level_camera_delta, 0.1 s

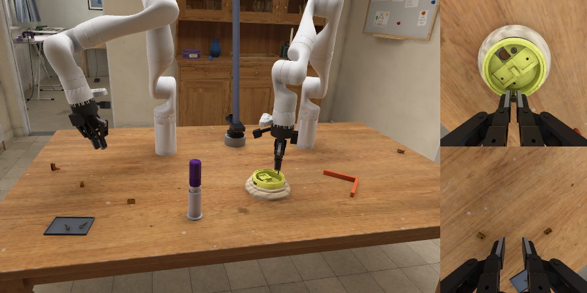R -385 409 963, 24 97 5, 88 -19 -43, 25. L 220 468 978, 1 100 0, 25 0 97, 7. Camera 578, 2 39 92, 100 -4 0

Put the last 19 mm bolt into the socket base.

R457507527499503507501 L503517501501498501493
